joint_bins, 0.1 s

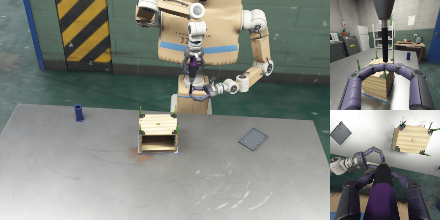R joints 132 -2 -100 101 -69 41 -84, 289 -39 394, -4 -2 -100, 18 -98 1, 26, tips 0 -25 146, 0 17 146. L joints -6 22 -38 114 -24 1 104, 292 -37 246, 40 -91 0, -91 -40 1, 0, tips 0 8 129, 0 -5 130. Torso joints 581. Base. Camera 1726 -138 1416, -75 -1 -66, -4 100 3

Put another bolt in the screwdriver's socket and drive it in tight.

128 128 128 128 128 128 128 22 128 128 128 128 128 128 127 128 128 128 129 127 128 0 128 128 128 128 128 128 128 128 128 128
